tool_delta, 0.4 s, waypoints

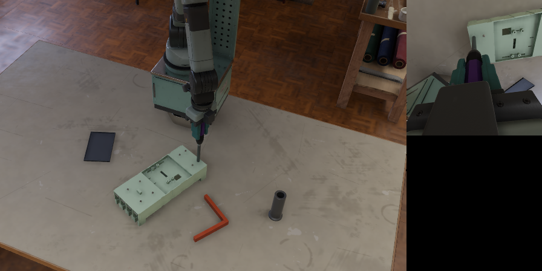R 34 1127 1111, -1 100 1, -71 0 -70, 27. Camera 1347, 3 72 70, 100 -4 0

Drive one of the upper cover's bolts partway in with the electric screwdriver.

R499500502500500500473
